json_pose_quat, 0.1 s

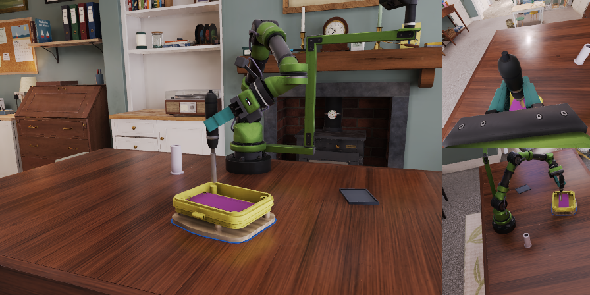R 444 58 232, 16 -85 -50, -98 -19 0, 30. Camera 1210 401 343, -90 -38 -20, -38 92 -2
{"arm": {"position": [0.444, 0.058, 0.232], "rotation": [0.317, 0.669, -0.552, 0.383], "gripper": 0.030}}

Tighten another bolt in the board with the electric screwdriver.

{"arm": {"position": [0.474, 0.098, 0.234], "rotation": [0.317, 0.669, -0.550, 0.386], "gripper": 0.000}}
